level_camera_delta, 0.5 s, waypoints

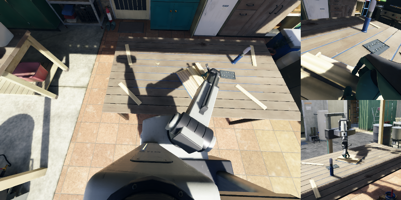R 539 849 602, -28 90 34, 91 14 38, 13, tips 17 24 105, 18 71 104, 7 33 70, -8 28 64, -17 31 57. Base. Camera 884, 0 93 36, 100 0 0

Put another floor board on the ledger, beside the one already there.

R501502499500500500487t500507497i501492497m500500501r500500499l500500500 B500501500
